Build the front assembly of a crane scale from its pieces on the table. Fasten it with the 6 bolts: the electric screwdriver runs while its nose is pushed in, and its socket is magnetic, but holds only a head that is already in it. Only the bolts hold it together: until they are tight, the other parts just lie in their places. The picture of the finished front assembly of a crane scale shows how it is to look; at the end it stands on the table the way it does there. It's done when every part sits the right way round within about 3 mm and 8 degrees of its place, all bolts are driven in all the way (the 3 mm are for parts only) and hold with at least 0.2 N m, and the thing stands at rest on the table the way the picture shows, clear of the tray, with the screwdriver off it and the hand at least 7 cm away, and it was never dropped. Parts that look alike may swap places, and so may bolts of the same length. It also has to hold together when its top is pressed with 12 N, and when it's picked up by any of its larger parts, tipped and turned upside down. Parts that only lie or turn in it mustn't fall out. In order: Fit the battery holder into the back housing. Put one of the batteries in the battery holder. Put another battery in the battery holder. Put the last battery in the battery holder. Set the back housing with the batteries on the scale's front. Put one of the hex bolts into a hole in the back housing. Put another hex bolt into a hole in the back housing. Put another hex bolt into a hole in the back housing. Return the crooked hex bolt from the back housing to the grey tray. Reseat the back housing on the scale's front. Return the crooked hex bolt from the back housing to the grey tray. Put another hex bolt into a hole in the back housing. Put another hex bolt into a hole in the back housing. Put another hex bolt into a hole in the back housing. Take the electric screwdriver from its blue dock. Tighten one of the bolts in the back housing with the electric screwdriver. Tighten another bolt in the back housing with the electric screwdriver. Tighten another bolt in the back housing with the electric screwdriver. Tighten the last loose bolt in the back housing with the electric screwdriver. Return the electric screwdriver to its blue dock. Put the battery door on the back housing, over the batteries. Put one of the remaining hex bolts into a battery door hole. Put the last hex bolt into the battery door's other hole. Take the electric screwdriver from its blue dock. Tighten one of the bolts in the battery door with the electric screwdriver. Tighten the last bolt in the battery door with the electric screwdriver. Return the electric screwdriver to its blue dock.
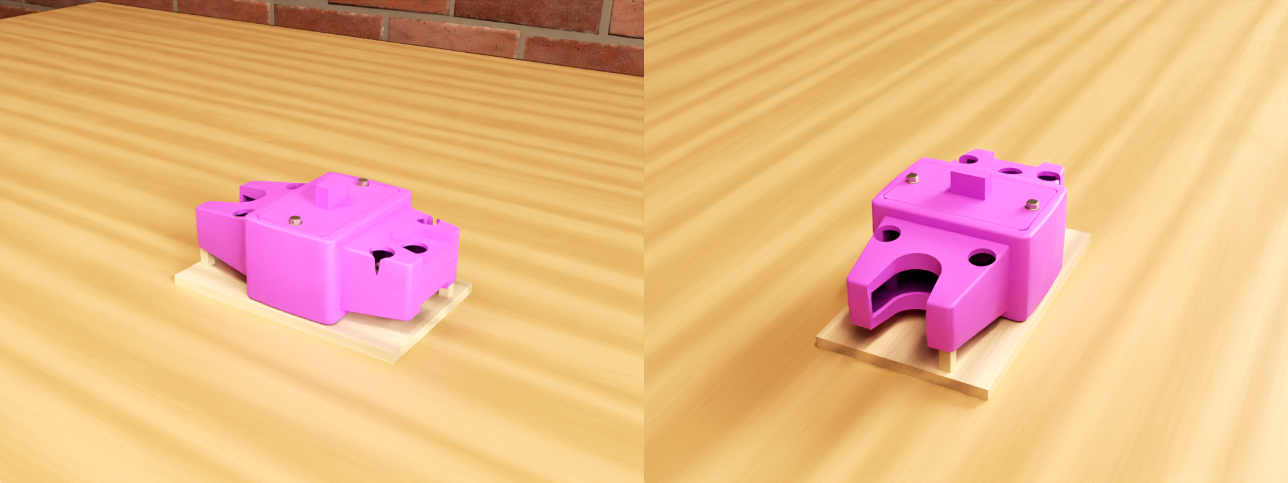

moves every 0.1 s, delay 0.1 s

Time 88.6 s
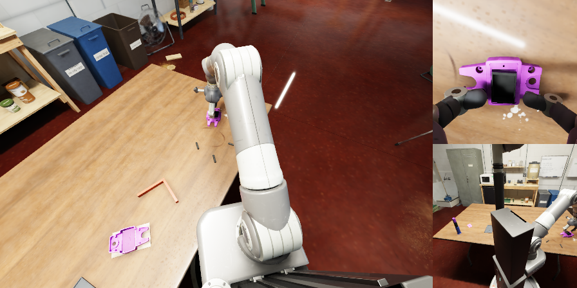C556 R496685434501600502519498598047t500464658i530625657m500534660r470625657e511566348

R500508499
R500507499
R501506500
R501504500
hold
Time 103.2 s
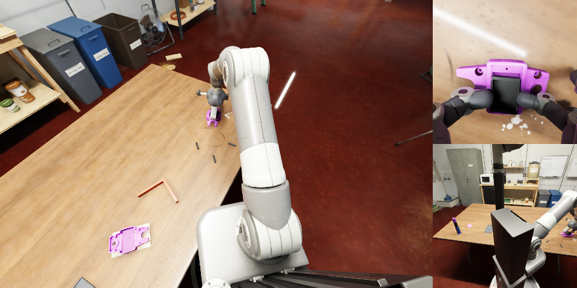C556 R496690433494600499514501599030t500472657i530600673m500526661r470607671e517567350

R499501501499500495500
R500500500500500498500t500503499m500495497
Rt500504499m500495498
hold
hold
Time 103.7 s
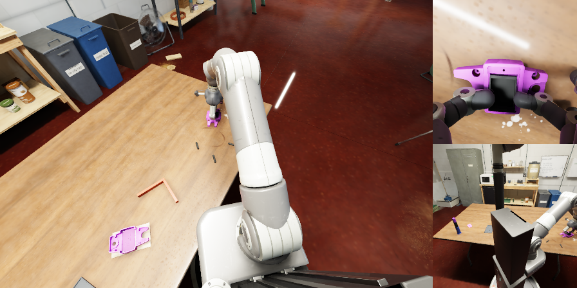C556 R496690433500600497514503599023t500475657i530600673m500521659r470607671e512570351

Rt500502500m500497499
hold
hold
Ri500501500r500501499
Rt500497500i500509496m500502500r500506496
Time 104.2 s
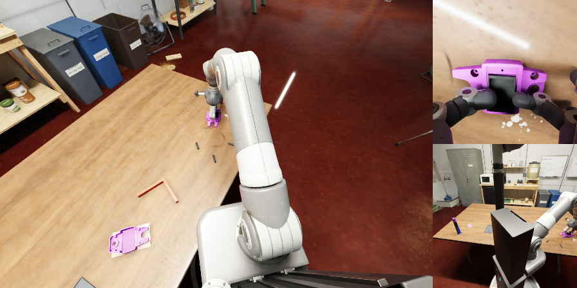C556 R496690433500600497514503599020t500477657i530600673m500520658r470607671e512570351

Rt500491502i500518489m500509501r500511492
Rt500489502i500519487m500512502r500512491
Rt500490503i500515489m500510501r500510492
R501501500t500493502i500509493r500508493
Rt500496500
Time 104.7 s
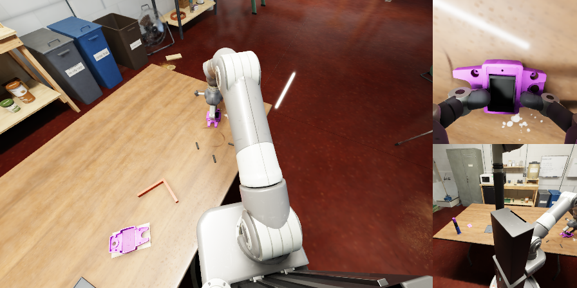C556 R496690433500600497514503599042t500466659i530623658m500532660r470622659e512570351

Rt500499499
R500497500
R499490500
R499484500
R498480500501500500500
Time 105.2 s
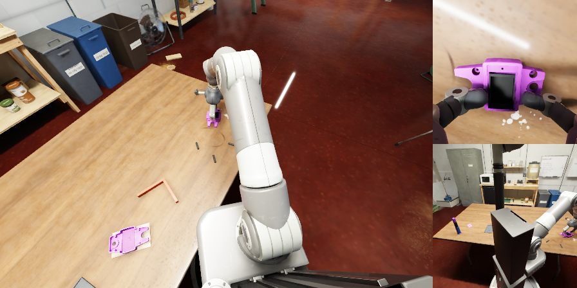C556 R496686433500600497514503599044t500465658i530625657m500533660r470624657e512568350

R497480500502500500500
R497485500
R498491501
hold
hold
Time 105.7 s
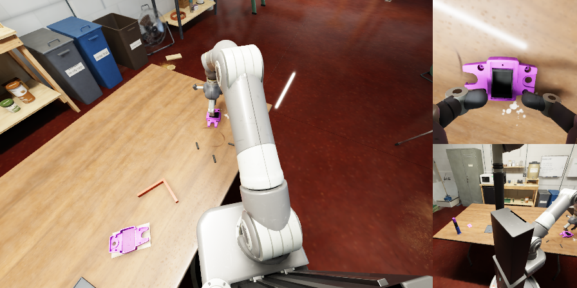C556 R495679434500600499514501599044t500465658i530625657m500533660r470625657e512565347

R500500499
hold
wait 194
R500500500500498500500t500507500m500495500
R501499500500492500500t500512500m500488500
R502499500501485500500t500502500m500499500
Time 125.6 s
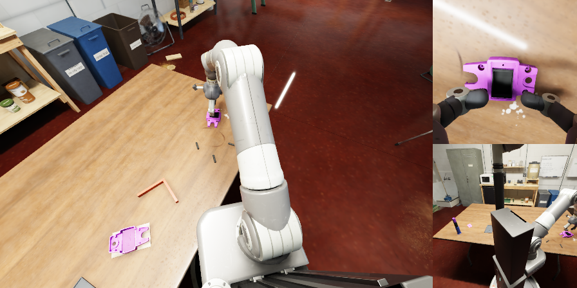C556 R495679433500600499511501599038t500468658i530625657m500530660r470625657e512564347

R503499499501478500500t500503499i500498502m500497499r500496503
R503499498501473500500t500503499i500493506m500496498r500493506
R504499498500471500500i500490508r500492506
R505499499500471500500t500503499i500491507r500492506
R503499499501471501500t500503499i500492506m500497499r500492506
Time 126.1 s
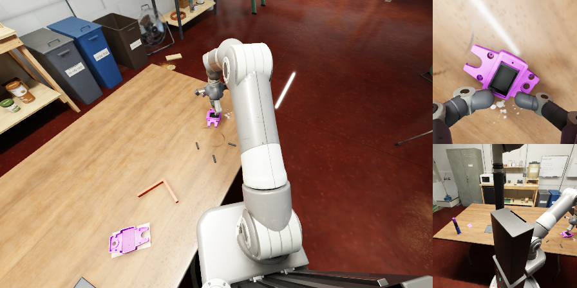C556 R496679433500600500464500593025t500475657i530617664m500522658r470617663e517563347

R503499499501471501500t500503499i500492505r500492505
R504499499500471500500i500492505m500498500r500492505
R505500499500471500500t500503500i500492505m500498500r500492505
R505500499501471500500i500492505m500498500r500492505
R504499498501471501500t500503500i500493504m500497500r500492505
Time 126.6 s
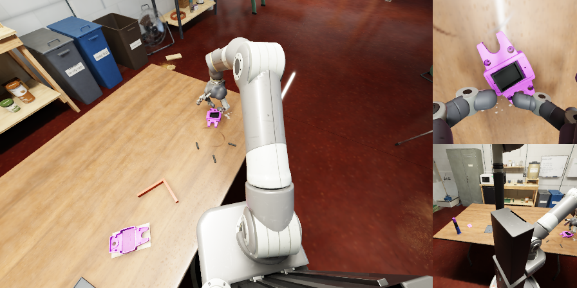C556 R498679433499600501419498559018t500478657i530605672m500519658r470605671e523562347

R504499498500471501500i500496502r500492504
R504501499500473500500t500498501i500524483m500502502r500524484
R503509499500480500500i500524483
R502516499500488500500i500519486
R501515500500494501500i500505495
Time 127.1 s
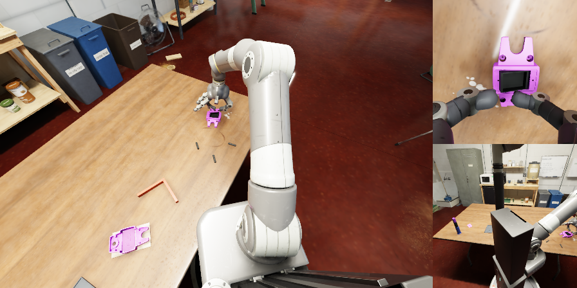C556 R499681432498600501401497515018t500478657i530620661m500520659r470621660e529563348

R501510500i500505496
R501505499
Ri500503497
Ri500503497
Ri500504497
hold
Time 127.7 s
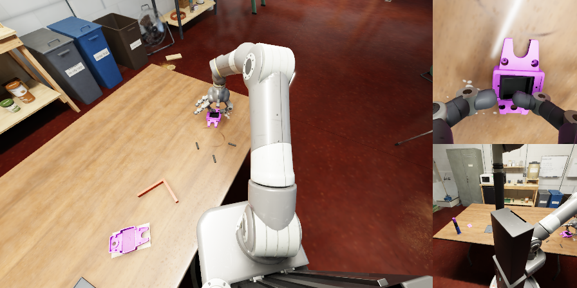C556 R499685432497600501401497511019t500477658i530621660m500520660r470624657e530565350

Ri500502498
hold
hold
R500502500
R501505500
R501507500
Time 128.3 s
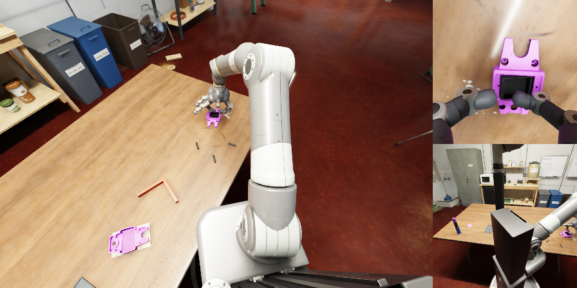C556 R499685432497600501401497511020t500477658i530624657m500520660r470624657e530565350

R500508501
R500508500
R500507500
R500504499
hold
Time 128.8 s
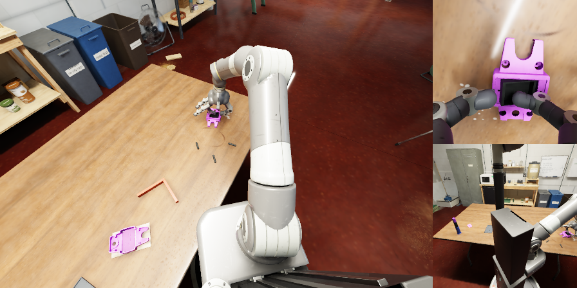C556 R499689432497600501401497512020t500477658i530624657m500520660r470624657e530567351

R500500500
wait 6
Rt500503500m500498500
Rt500505500m500496500
Rm500496500
Rt500504500m500496500
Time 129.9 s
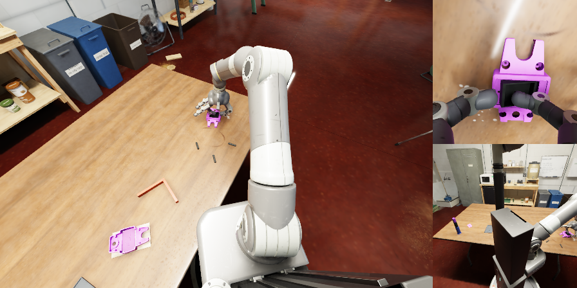C556 R499690432497600501401497511014t500480658i530624657m500518660r470624657e530567351

Rt500503500m500496500
Rt500503500m500496500
Rt500504500m500496500
Rt500504500m500496500
Rt500504500m500496501
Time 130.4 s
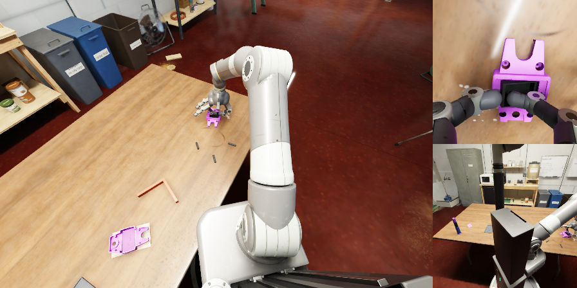C556 R499690432497600501401497511004t500485658i530624657m500512660r470624657e530567351

Rt500504500m500496501
Rt500504500
Rt500501499m500498498
Rt500502498i500496504m500494496r500496504
Rt500503498i500493506m500492496r500493506
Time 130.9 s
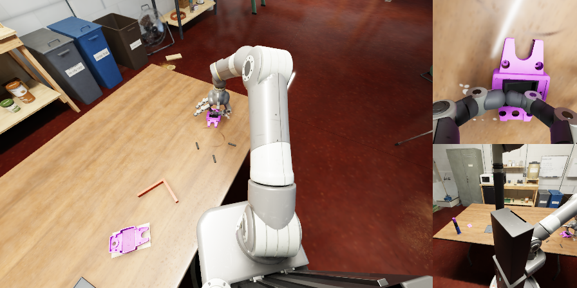C556 R499689432497600501401497511000t500488658i530624657m500509660r470624657e530567351

Ri500493506r500493506
Ri500492506r500492506
Ri500492506r500492506
Ri500492506r500492506
Ri500492505r500492505
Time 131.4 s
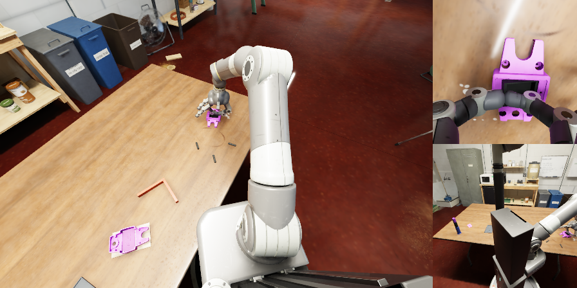C556 R499689432497600501401497511000t500488657i530613667m500508660r470613667e530567351

Ri500493505r500492505
Ri500494503r500493504
R500500500i500496502r500493504
R500498500i500499500
R500495500i500496502r500495502
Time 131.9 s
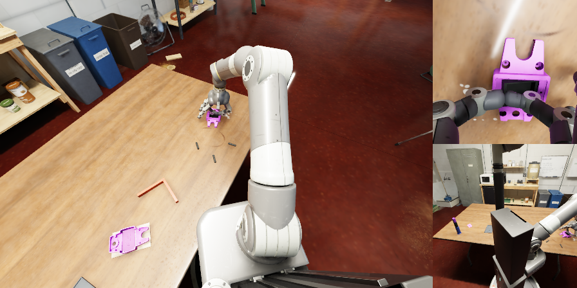C556 R499689432497600501401497511000t500488658i530603673m500508660r470602673e530567351

R500492500i500495502
R500491500r500497501
R500491500i500496502r500497501
R500493500i500496502
Rr500498501
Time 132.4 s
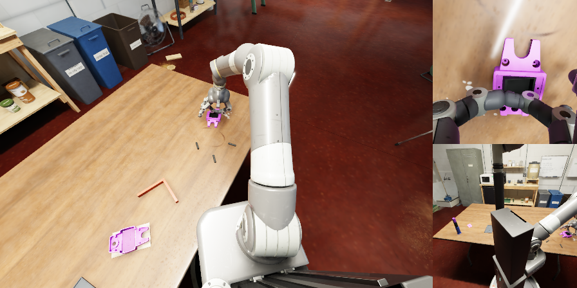C556 R499685432497600501401497511000t500489657i530597675m500506659r470596676e530565350

R500499500
Ri500499500
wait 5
R501498500
R504489499
R511480497
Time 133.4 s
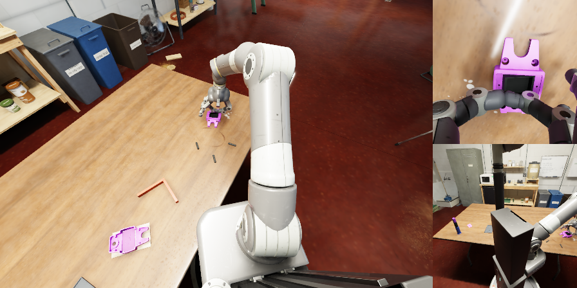C556 R500683432497600501401497511000t500489657i530594676m500506659r470594676e531564349

R523479494
R533483492
R540491491
R542498490
R542501491
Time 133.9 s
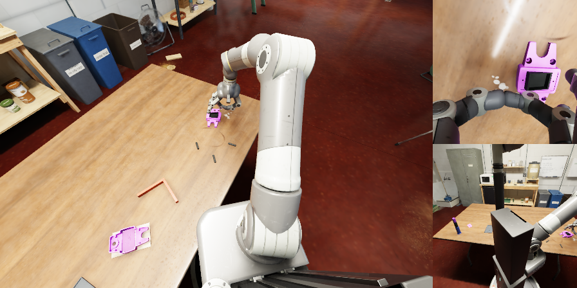C556 R516675429497600501401496511000t500489657i530594676m500506659r470594676e540556343

R541504491
R538512492
R533521493
R521527495
R510527496
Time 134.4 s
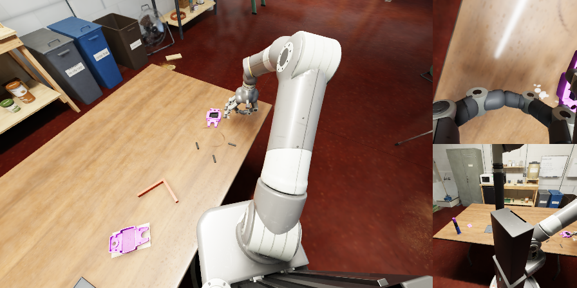C556 R535681425496600501401496511000t500489657i530594676m500506659r470594676e548556341

R504521498
R502513499
R501506499
hold
hold
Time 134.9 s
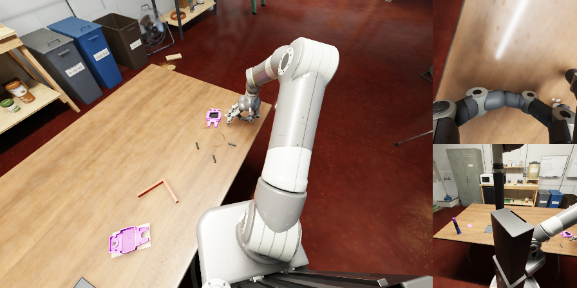C556 R538690423497600501401496511000t500489657i530594676m500506659r470594676e550560344

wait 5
R500501500
R500504500
R500506500
R500506500
R500506500
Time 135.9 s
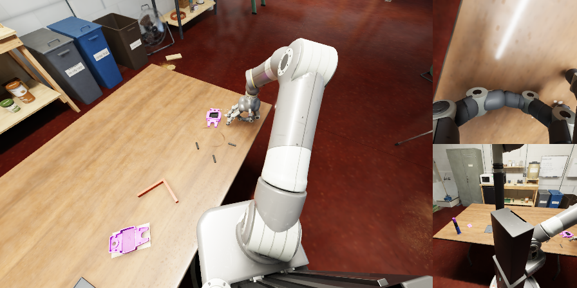C556 R538693423497600501401497511000t500489657i530594676m500506659r470594676e550561345

R500506500
R500505500
hold
hold
hold
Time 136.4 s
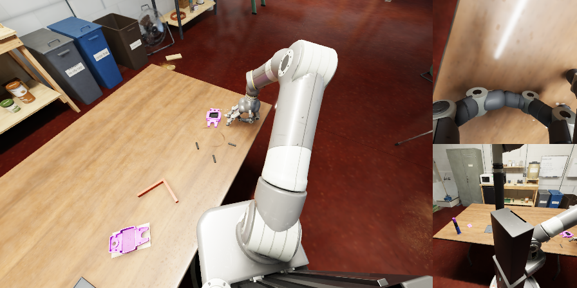C556 R538694424495600501401495511000t500489657i530595676m500506659r470595676e551562346

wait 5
Rt500501499i500504498m500499498r500505498
Rt500495500i500512494m500506500r500514493
Rt500490502i500525485m500512501r500519489
Rt500490502i500516491m500512501r500523484
Rt500493501i500516488r500515489
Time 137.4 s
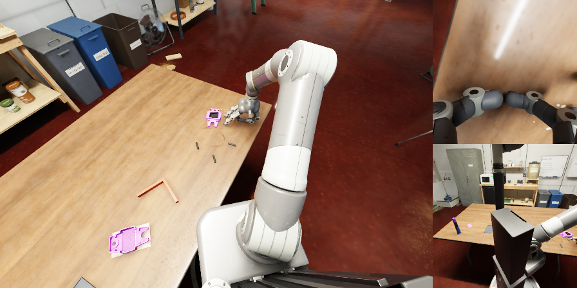C556 R538695423496600501401496511011t500482658i530615665m500516660r470614665e550562346

Rt500496499i500509492r500511491
Rt500498499
hold
hold
hold
R500496500
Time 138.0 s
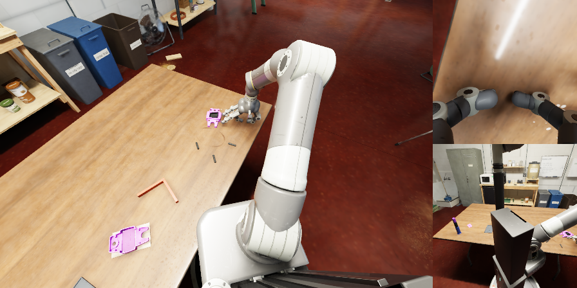C556 R538695423497600501401497511018t500478657i530624657m500519660r470625657e550562346

R500490500499500500500t500498500m500502500
R500485500497500500500t500489500m500511500
R500483501495500499500t500485502m500514500
R500482501493500499500
R500482501492500499500t500493501
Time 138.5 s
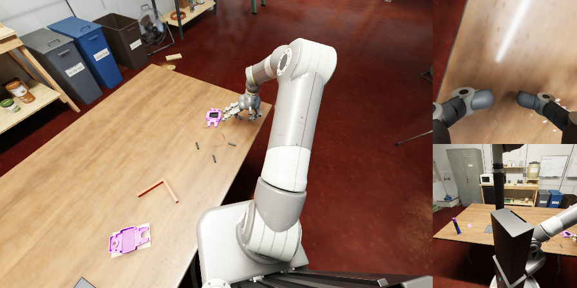C556 R538688423497600496401498511039t500468658i530624657m500530660r470625657e548561345

R501487500493500499500
R500492500495500499500t500499499
R500497500497500499500
R500499500
hold
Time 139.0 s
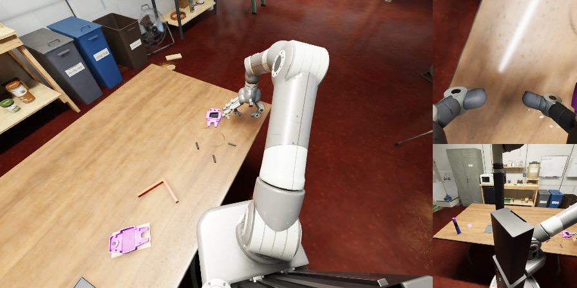C556 R539682423499599486401501512047t500464658i530624657m500534660r470625656e547563347

hold
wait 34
R497500501500503500500i500500501m500498499r500499501
R492499502501508500500t500502500i500497503m500495498r500494505
R485499503502515500500i500493506r500493506
R478498504502522499500t500503499i500493506m500496499r500492506
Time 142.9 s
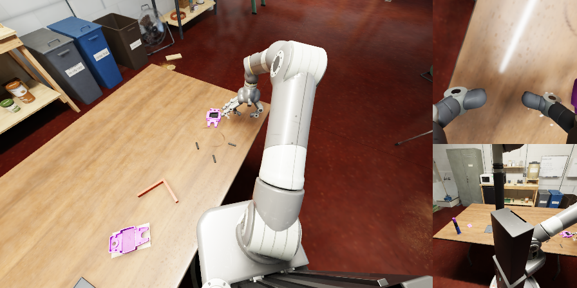C556 R536682424498599487402501521043t500464658i530623658m500531659r470622659e545562347

R474498505502526499500t500501500i500503497m500503502r500504496
R474498506502528499500
R473498506502528499500m500503501
R472498506502528499500r500503498
R471498506502528498500
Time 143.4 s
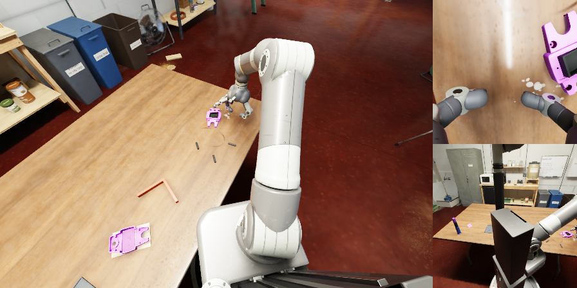C556 R522681427495600493426501567043t500466658i530624657m500532660r470624657e535560347

R472497507502528498500
R472497507502528498500
R472498506502528498500
R472499506501527498500
R474499505501526498500
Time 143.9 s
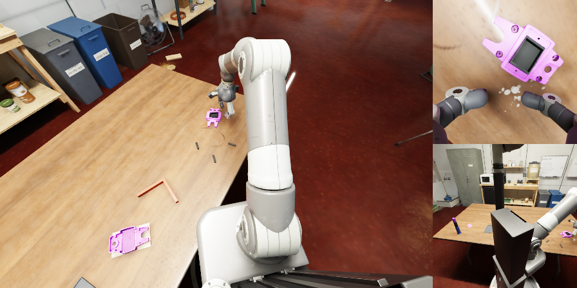C556 R507680430497600498472501596043t500466658i530624657m500532660r470625657e521561346

R477499504501524498500
R481498504500519498500
R486499503500514498500
R492500502500509499500
R496499500500505500500
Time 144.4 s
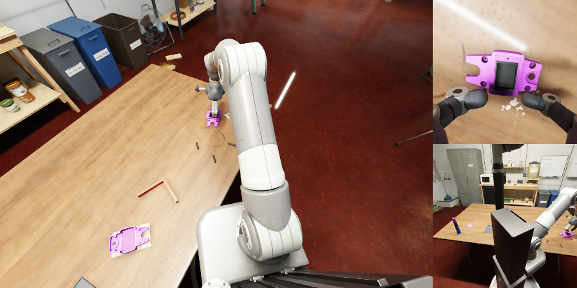C556 R497680432500600499510501600043t500466658i530624657m500532660r470625657e512563346

hold
hold
R500500500
hold
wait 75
R500500500500498500500t500506500m500495500
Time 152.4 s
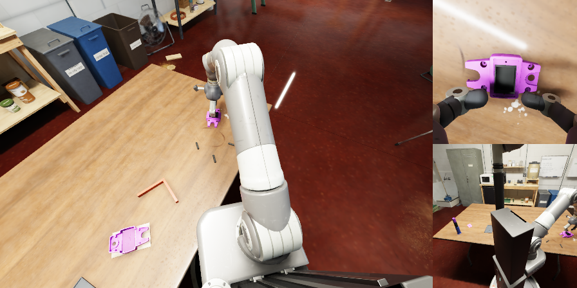C556 R496679432500600499512501599043t500466658i530624657m500532660r470625657e512563346

R501501500500492500500t500513500m500488500
R502502500500485500500t500513500m500488500
R502503500499477500500t500500499m500499500
R503504500499472500500t500500499i500497503m500498498r500496503
R503504500499471500500t500501499i500493506m500496498r500493506
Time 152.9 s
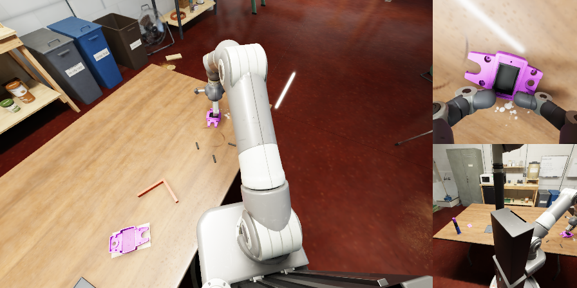C556 R497680433501600499484501599025t500475658i530624657m500523660r470625657e514564347

R503504499499470499500t500503499i500493506m500495498r500493506
R502504499499470499500t500503499i500492506m500496499r500492506
R502504499499471499500t500503499i500492506m500497499r500492506
R503504500499471499500i500492505m500497500r500492506
R503504500499470499500t500503500i500492505r500492505
